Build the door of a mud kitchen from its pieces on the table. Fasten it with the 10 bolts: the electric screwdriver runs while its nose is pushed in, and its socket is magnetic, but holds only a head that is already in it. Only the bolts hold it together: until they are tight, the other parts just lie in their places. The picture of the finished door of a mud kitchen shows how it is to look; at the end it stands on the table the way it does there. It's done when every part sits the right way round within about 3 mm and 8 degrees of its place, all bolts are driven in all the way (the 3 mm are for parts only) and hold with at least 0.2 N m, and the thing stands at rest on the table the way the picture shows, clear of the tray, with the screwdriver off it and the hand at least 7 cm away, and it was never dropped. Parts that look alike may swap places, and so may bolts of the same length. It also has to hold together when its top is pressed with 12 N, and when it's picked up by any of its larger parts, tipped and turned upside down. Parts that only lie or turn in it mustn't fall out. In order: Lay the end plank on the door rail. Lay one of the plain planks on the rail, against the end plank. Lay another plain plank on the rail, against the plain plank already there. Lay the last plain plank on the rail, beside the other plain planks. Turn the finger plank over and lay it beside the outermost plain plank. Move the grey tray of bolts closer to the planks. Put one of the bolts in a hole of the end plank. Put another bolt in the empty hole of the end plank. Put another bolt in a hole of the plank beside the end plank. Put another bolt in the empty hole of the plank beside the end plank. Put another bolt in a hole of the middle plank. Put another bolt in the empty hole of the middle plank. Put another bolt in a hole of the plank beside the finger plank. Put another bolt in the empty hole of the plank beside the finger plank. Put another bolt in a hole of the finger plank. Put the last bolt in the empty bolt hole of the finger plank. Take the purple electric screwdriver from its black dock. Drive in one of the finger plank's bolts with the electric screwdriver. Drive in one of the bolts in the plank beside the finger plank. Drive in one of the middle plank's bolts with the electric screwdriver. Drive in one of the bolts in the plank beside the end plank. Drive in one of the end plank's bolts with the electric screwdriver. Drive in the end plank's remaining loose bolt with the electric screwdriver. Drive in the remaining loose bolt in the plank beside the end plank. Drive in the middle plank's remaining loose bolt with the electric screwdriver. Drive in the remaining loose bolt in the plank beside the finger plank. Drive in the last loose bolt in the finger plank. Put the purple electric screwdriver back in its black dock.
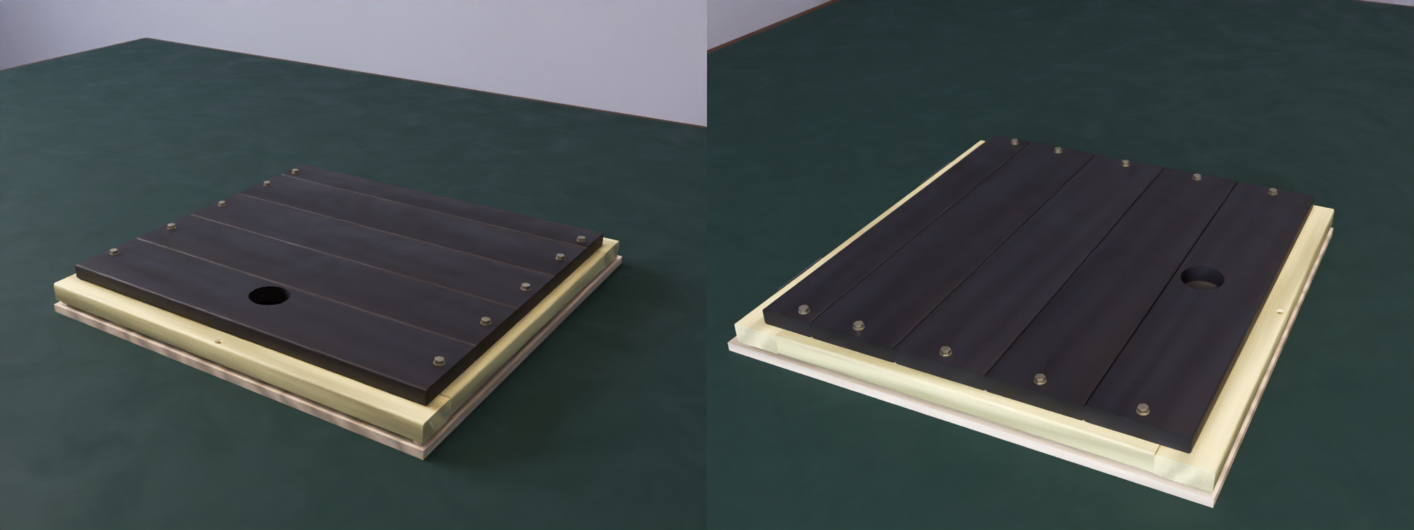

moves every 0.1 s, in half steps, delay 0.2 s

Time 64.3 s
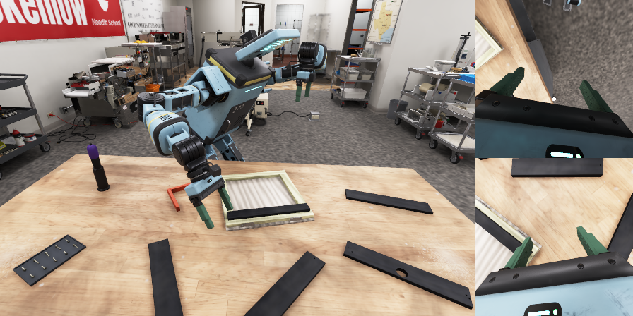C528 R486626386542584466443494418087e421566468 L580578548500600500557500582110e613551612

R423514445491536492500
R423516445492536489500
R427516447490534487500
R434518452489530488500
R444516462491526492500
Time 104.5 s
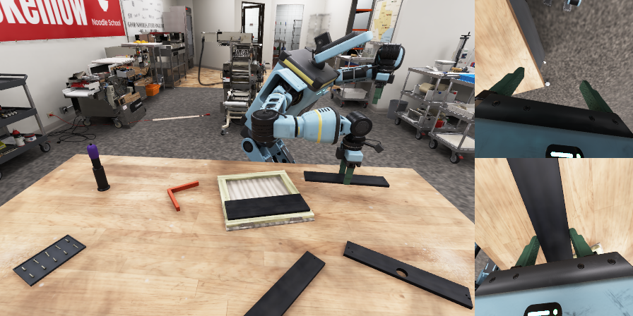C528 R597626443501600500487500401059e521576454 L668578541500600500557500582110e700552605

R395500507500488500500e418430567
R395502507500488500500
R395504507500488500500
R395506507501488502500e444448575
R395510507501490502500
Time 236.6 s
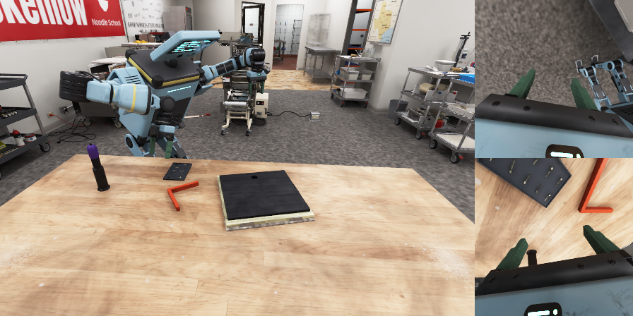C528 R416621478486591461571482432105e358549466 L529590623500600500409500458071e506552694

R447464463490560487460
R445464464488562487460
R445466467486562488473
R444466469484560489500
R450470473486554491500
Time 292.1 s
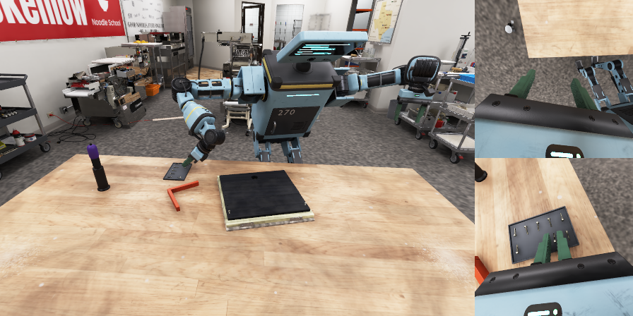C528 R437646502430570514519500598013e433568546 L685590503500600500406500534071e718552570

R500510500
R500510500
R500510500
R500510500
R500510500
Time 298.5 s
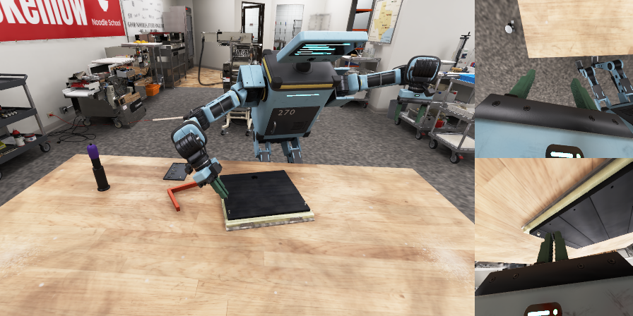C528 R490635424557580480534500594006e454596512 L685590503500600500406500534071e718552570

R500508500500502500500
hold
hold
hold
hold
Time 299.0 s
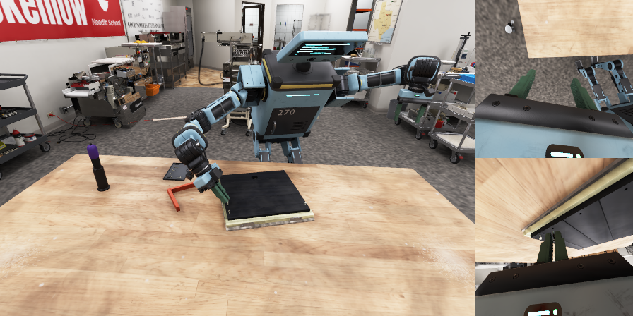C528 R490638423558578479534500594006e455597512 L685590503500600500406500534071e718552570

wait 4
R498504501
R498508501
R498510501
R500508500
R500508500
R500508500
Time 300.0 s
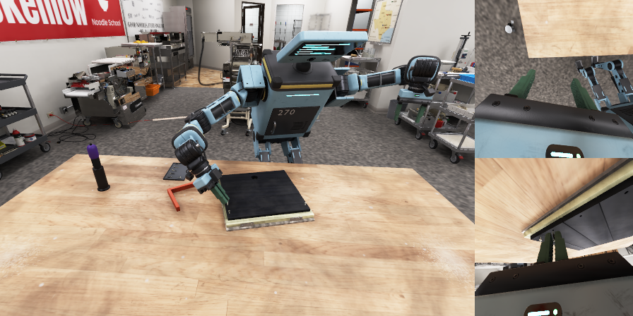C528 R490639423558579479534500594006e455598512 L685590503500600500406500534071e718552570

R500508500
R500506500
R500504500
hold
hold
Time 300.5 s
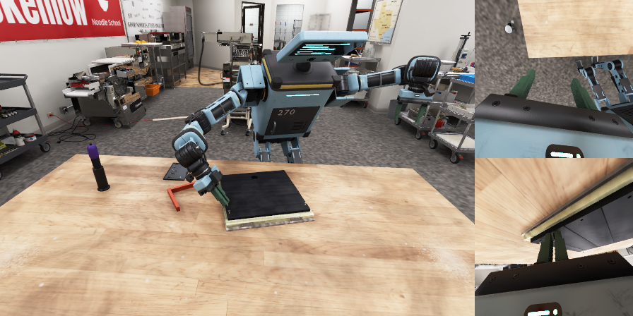C528 R490641423558579479534500594006e456599512 L685590503500600500406500534071e718552570

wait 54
R500500500500500500514
R500500500500500500509
hold
hold
R500498500
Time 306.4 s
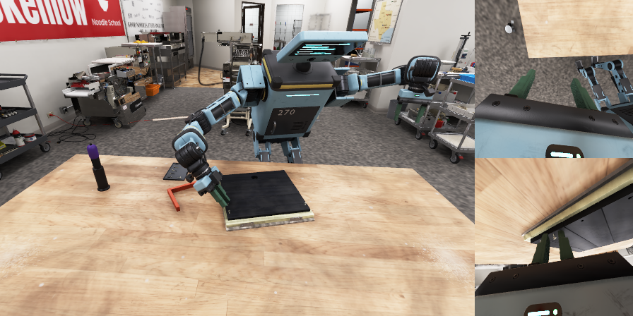C528 R490641423558579479534500594018e456599512 L685590503500600500406500534071e718552570

R500494500
R498484501500498500500
R498474501
R495466504496494501500
R488460511490484503500
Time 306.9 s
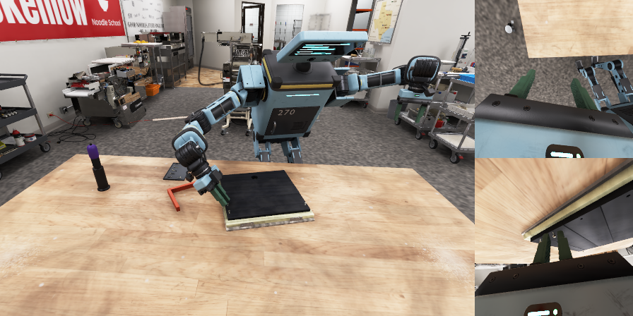C528 R490640423558579479534500594015e456598512 L685590503500600500406500534071e718552570

R480460520484476505500
R473468528479466506500
R465476534473458508500
R461484537469452508500
R459490541466448508504
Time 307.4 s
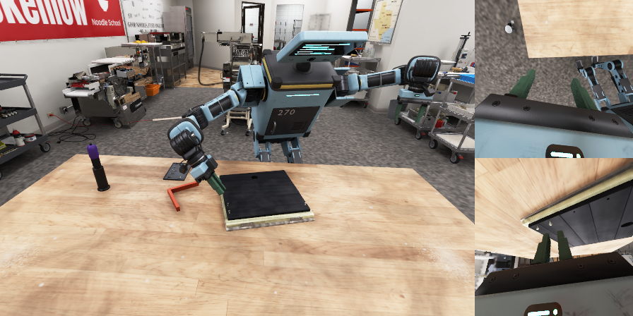C528 R486630427559578480516512598015e451594515 L685590503500600500406500534071e718552570

R458494544463448508500
R457498543463448508505
R457498543463446508500
R459498541463446508500
R457500543463448508500
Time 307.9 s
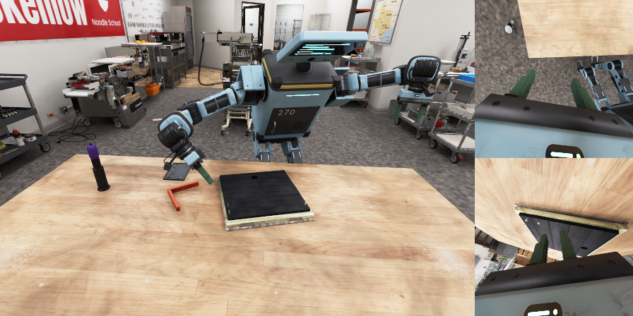C528 R475627439561577484469542585024e444591524 L685590503500600500406500534071e718552570

R457500543462448506500
R458502544464448505500
R458504544464448505500
R459504541461448505500
R459506541461448505500
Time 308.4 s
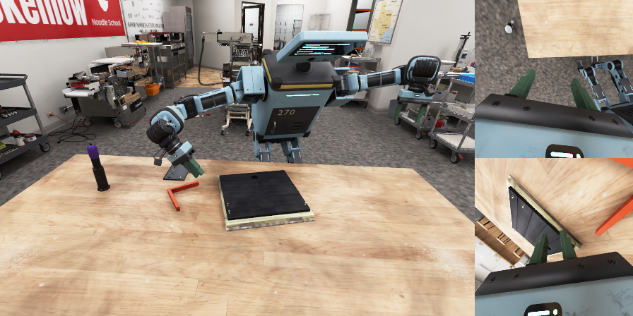C528 R463627450564576488434562542024e439585533 L685590503500600500406500534071e718552570

R459506541460448503500
R457508543460448503500
R457510543460448503500
R457510543460448503500
R458510544461450502500
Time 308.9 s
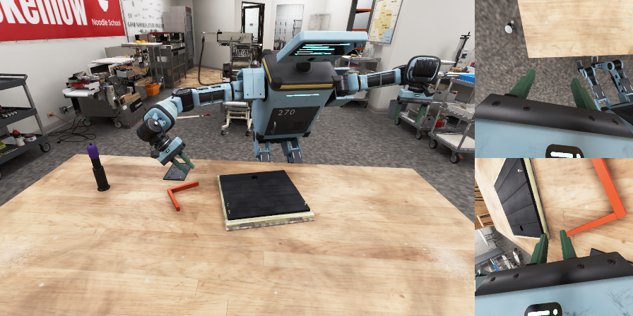C528 R452629462566575491425564482024e435577540 L685590503500600500406500534071e718552570

R458512544461450502500
R459514541458448501500
R459516541457448500500
R458516544457450500500
R458518544459452499500
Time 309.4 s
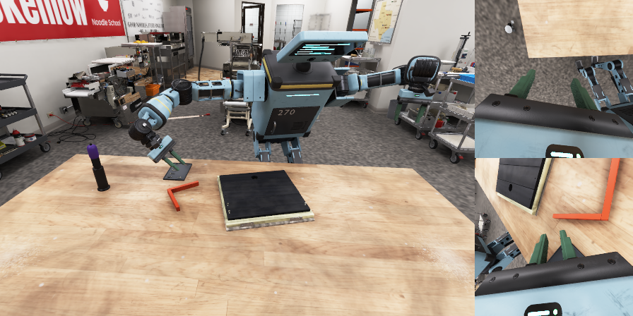C528 R440632473568573495446545429024e434569543 L685590503500600500406500534071e718552570

R460520540462452499500
R465526537464456499500
R473530530470464500500
R480530523477474500500
R486530515486482498500
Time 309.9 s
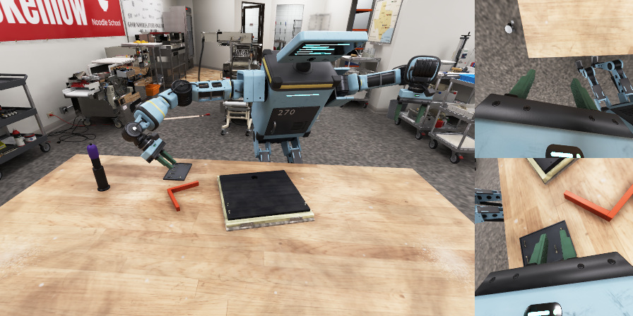C528 R429637484570571499485513402024e434571543 L685590503500600500406500534071e718552570

R490526507492490499500
R495520504
R498512501
hold
hold
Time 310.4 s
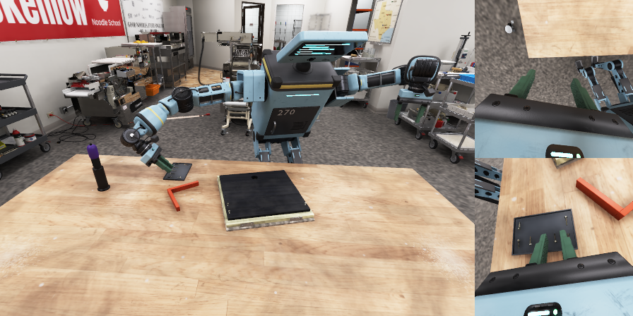C528 R425644488571571500500500400024e435579542 L684590503500600500406500534071e718552570

hold
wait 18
R500502500500500500489
R503504500
R503506500
R501508502
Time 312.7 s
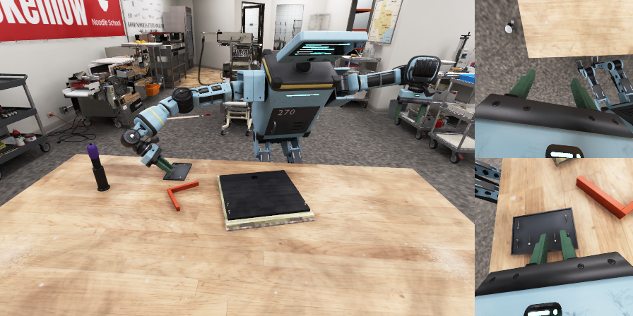C528 R425645488571571500500500400021e435579542 L685590503500600500406500534071e718552570

R500510500
R500510500500502500500
R502508499
R500508500
R500508500
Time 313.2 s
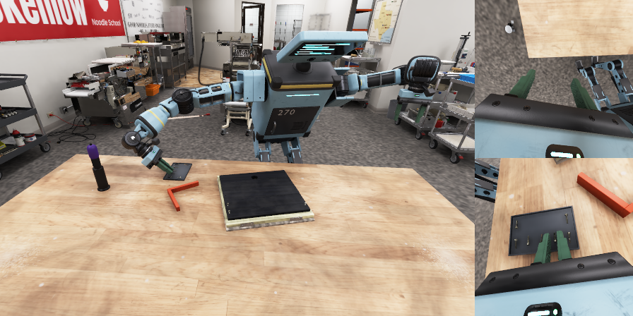C528 R426647488571571499499500400013e435580542 L685590503500600500406500534071e718552570

R500508500
R500500500
hold
hold
hold
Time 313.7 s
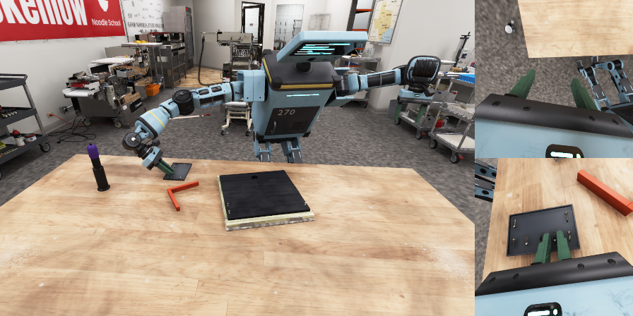C528 R426649488571571499499500400013e435582542 L685590503500600500406500534071e718552570

hold
hold
hold
R500500500500500500487
hold
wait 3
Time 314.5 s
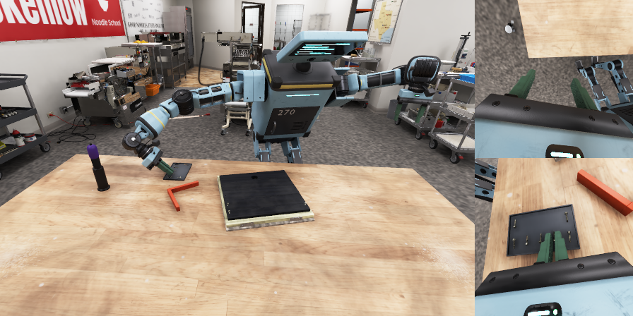C528 R426649488571571499499500400006e435581542 L685590503500600500406500534071e718552570

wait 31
R500496500
R500490500
R502478499500498503500
R505468496498498504500
R511460494496496508500
R518460491492494513500
R529464488490492520500
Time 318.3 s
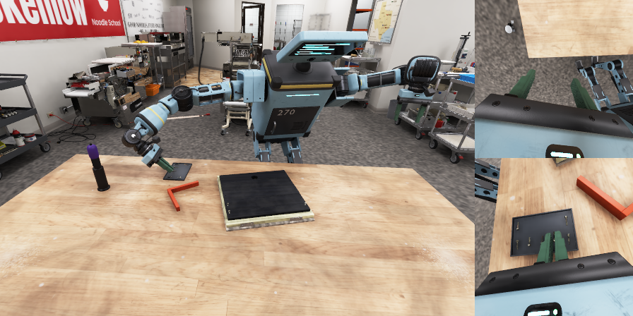C528 R426644488569572499500499400006e434576543 L685590503500600500406500534071e718552570

R538470487489490526500
R547476482486486531500
R555484476484482532500
R564486475484480532500
R568486474484476532500
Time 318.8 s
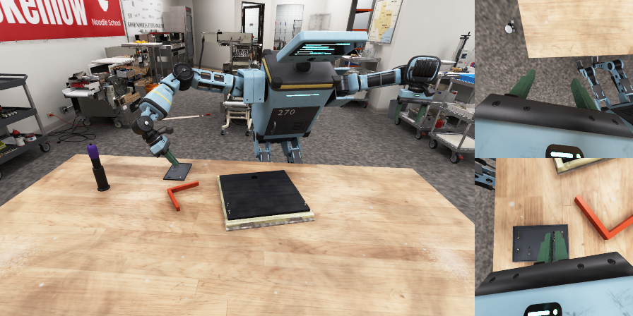C528 R435636484553585497510491401006e436550545 L685590503500600500406500534071e718552570

R573486470487474530500
R577486467488472527500
R582486466489470526500e540450460
R585484466491468524500
R589484465493466520500
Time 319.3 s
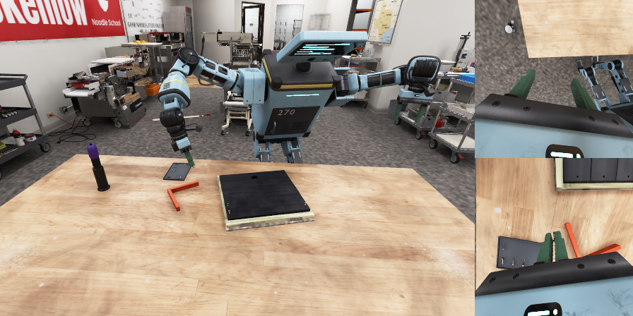C528 R454632476528596495536484408006e443534542 L685590503500600500406500534071e718552570

R593486465494464515500
R595490466494464512500e555470441
R595494466493466510500
R599496465493464508500e539496448
R602496466494464505500e517520457
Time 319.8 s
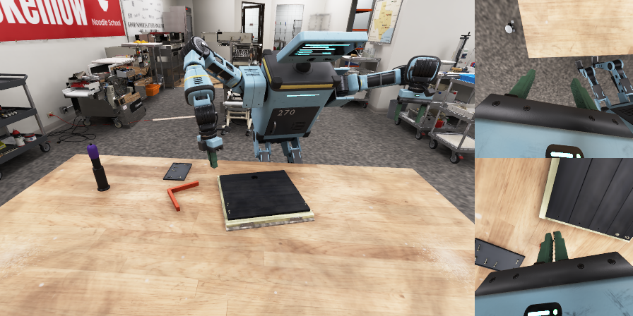C528 R478628467512599494566488426006e457524527 L684590503500600500406500534071e718552570

R598496464491466504500e511530459
R597498462488466504500e510534457
R599500462486464501500e513536455
R599502462483464500500e521536454
R598504464480466503500e525536454
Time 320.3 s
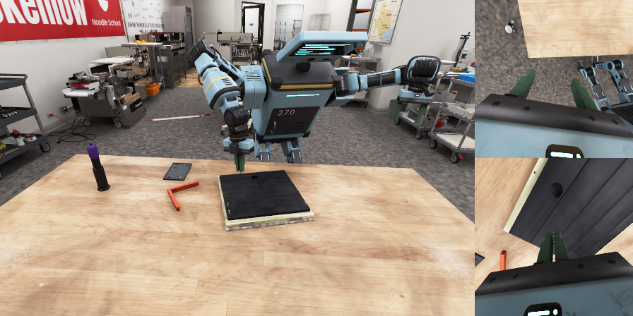C528 R506628457508599489587488452006e464527513 L684590503500600500406500534071e718552570

R597504462477466502500e528538454
R593504460474468505500e532538456
R588506461472470506500e535540456
R584506462469472508500e537540459
R579508463466474508500e541540461
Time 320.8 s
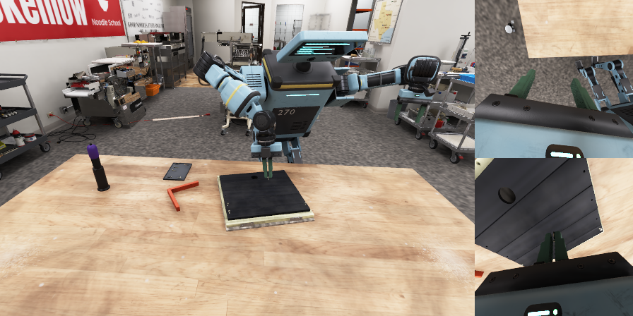C528 R532629447510596474598486485006e472537501 L685590503500600500406500534071e718552570

R570512467467478510500e538544464
R563510470467482510500e535548466
R549518475472486509500e530552473
R538524481476488508500e524550479
R523526488484492505500 Le500502500
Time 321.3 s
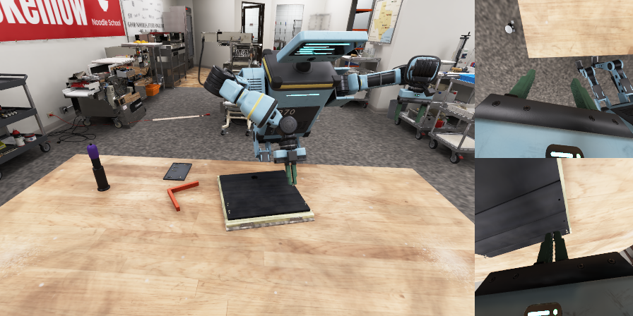C528 R553631438511586449599494511006e483549490 L685590503500600500406500534071e718551570

R515518494490496503500e513520490
R506518498
R500518500
R499508498500498500500
hold
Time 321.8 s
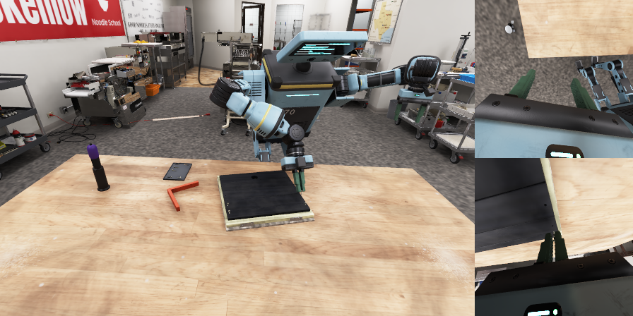C528 R559637435511579439598500517006e487558486 L684590503500600500406500534071e718552570

R500500500500500500500
hold
hold
hold
hold
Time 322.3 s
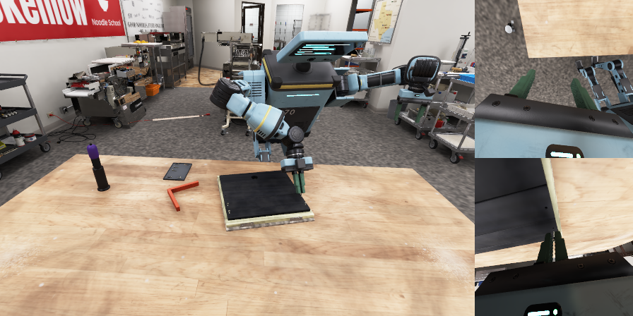C528 R559638435511579439598500518006e488558486 L685590503500600500406500534071e718552570

hold
R500502500
R500504503
R500508503
R500508503
R501508502
R501508502
R500508500
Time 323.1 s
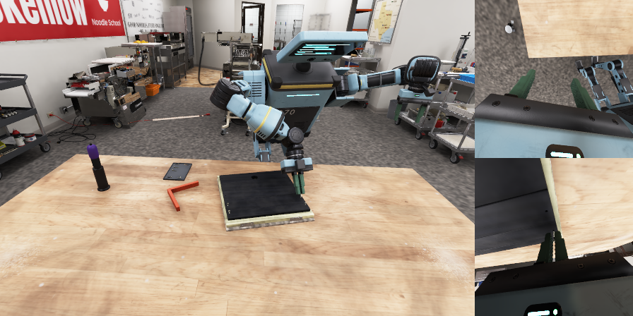C528 R559639435511579439598500518006e488559486 L685590503500600500406500534071e718552570

R500508500
R500508500
hold
hold
hold
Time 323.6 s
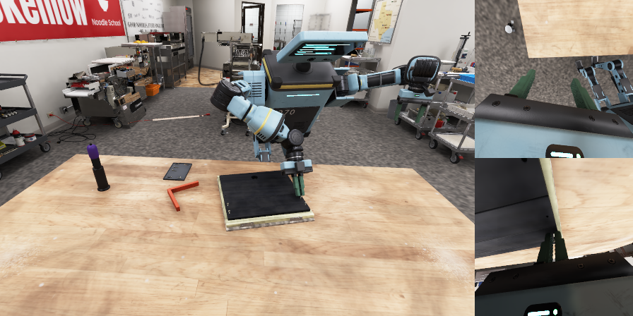C528 R559641435511579439598500518006e488560486 L685590503500600500406500534071e718552570

hold
hold
hold
hold
hold
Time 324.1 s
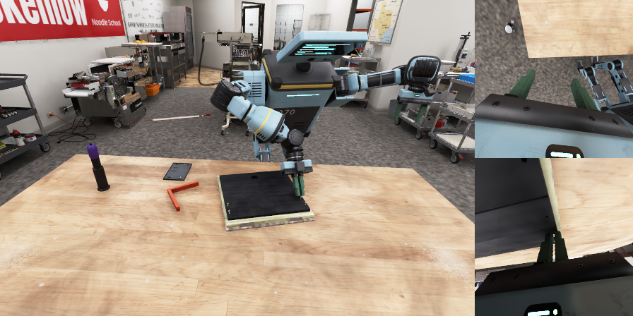C528 R559641435511579439598500518006e488560486 L685590503500600500406500534071e718552570

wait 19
R500500500500500500514
R500500500500500500509
hold
hold
hold
R500496500
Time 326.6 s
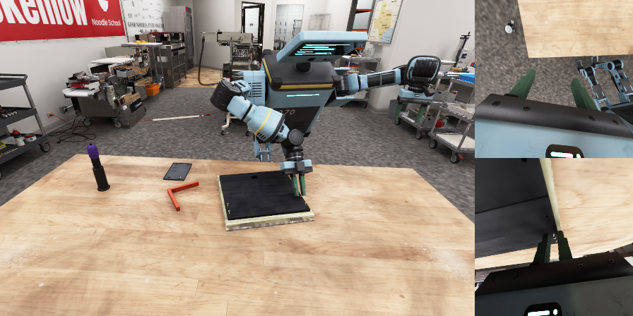C528 R559641435511579439598500518015e488560486 L685590503500600500406500534071e718552570

R500490500
R498480501
R494470502502502499500
R483462508504504495500
R471460514504508489500e451484522
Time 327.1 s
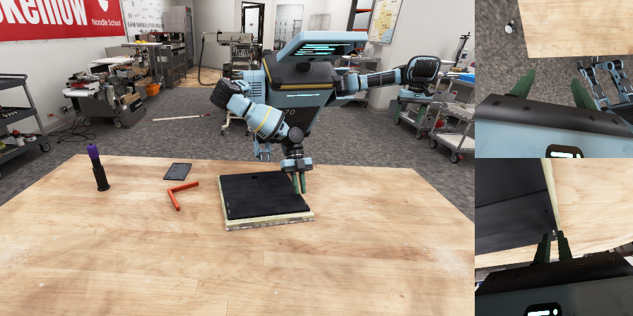C528 R559638436511579439598500518015e488558486 L685590503500600500406500534071e718552570

R456462521508512484500 Le500500500
R444468525513514480500
R431480535515516476500
R423482538515520474505
R417494543518522474500
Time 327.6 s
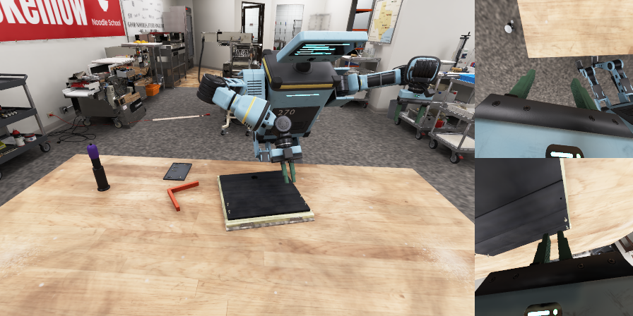C528 R548628441516581444599486508015e474555493 L685590503500600500406500534071e718552570

R419496541518522474504
R420494540518520474500
R420496540521520474500
R420498540521522474500
R419496539522522476500
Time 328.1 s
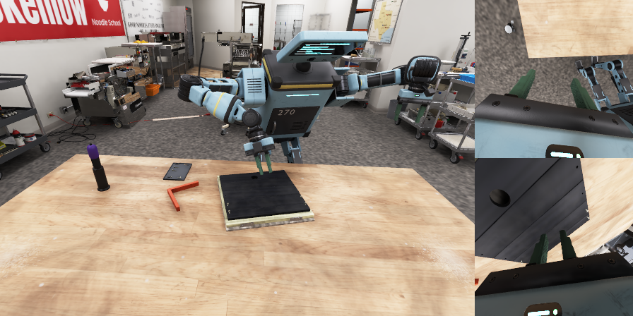C528 R526626452527584453591462484024e449559514 L685590503500600500406500534071e718552570

R420498540522522476500
R420502543522522479500
R420504543522522479500
R419502541524522479500
R419504541524522479500e489538576
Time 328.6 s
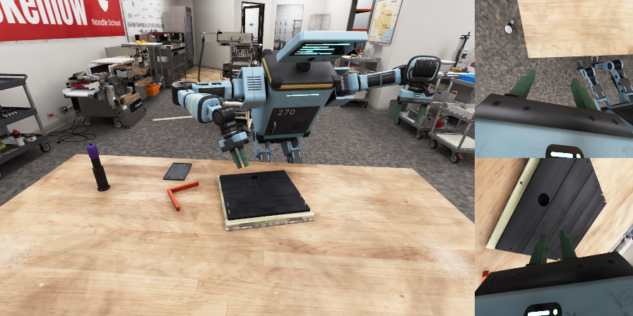C528 R504626463537585464575449457024e435570540 L685590503500600500406500534071e718552570

R420506540524522479500
R419510541526522481500
R417508540527522482500
R417510540527520482500
R417512540527520482500
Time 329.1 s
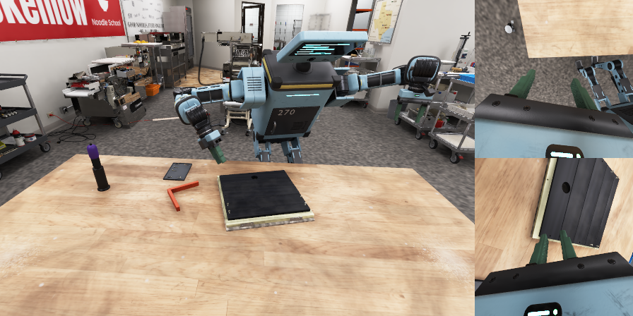C528 R482627475548584474553449432024e432581561 L685590503500600500406500534071e718552570

R419512541530520483500
R420512540530520483500
R419516541529522486500
R417518543529520486500e499492508
R417518543529520486500
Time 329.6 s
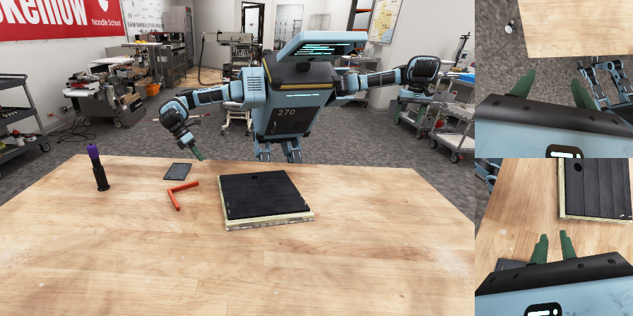C528 R459630486558580485530462412024e433586570 L685590503500600500406500534071e718552570

R419518541530520487500
R422522539530518487500
R427526535529516488500
R437528530526514491500
R451530525521510494500
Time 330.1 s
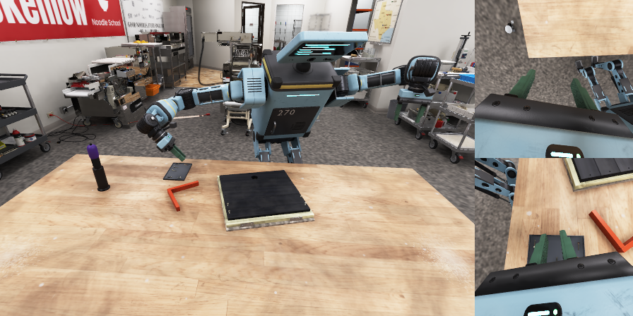C528 R437636497567574495509486401024e433585570 L685590503500600500406500534071e718552570

R465530517515508496500
R477528510509504498500
R491524504
R498518501
R500508500500500500500
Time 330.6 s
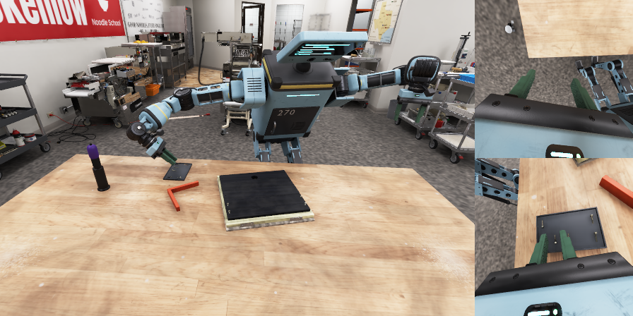C528 R427643502571571501501500400024e432583562 L685590503500600500406500534071e718552570

hold
hold
hold
R500502500
hold
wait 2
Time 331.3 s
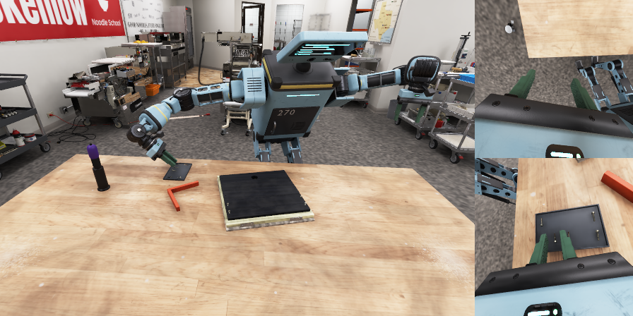C528 R427645502571571501501500400024e432583561 L685590503500600500406500534071e718552570

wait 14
R500500500500500500489
R500504500500502500500
R500508500500504500500
R501508502500504500500
R501508502500504500500
R500510500
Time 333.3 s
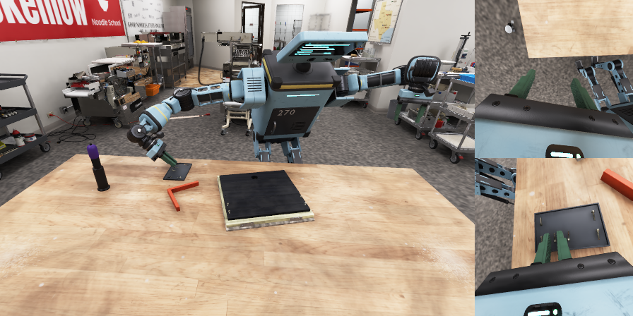C528 R427646502570571500499500400013e432583561 L685590503500600500406500534071e718552570

R502510499
R500508497
R500508500
R500508500
R500510500
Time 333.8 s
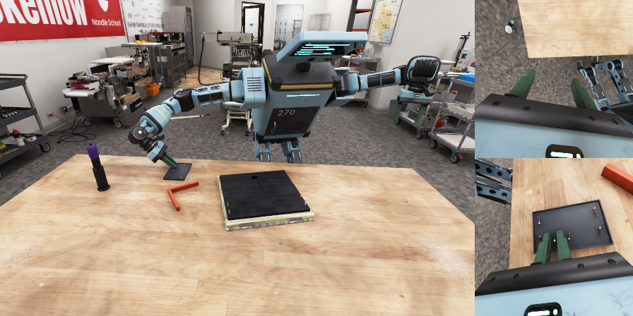C528 R427648502570571498497500400013e432583561 L685590503500600500406500534071e718552570

R500500500
hold
hold
hold
hold
